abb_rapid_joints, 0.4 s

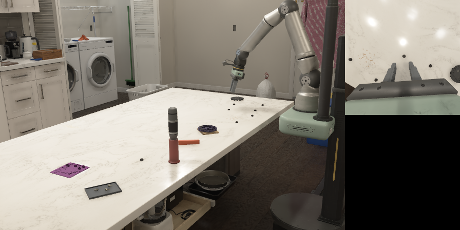R joints 12 17 5 121 16 33 -58, 499 -22 128, 20 15 -97, 60 -80 0, 34. Torso joints 443. Base. Camera -461 1952 604, 56 -78 -28, -82 -57 -3
MoveAbsJ [12.2,17.3,5.1,120.5,16.3,32.8,-57.8], vmax, fine, tool0;
g_MoveTo 34.1;
Set_torso [443.0];
Set_base [0.0,0.0,0.0];

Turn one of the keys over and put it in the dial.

MoveAbsJ [23.4,27.5,14.9,120.9,24.5,24.5,-80.8], vmax, fine, tool0;
g_MoveTo 26.1;
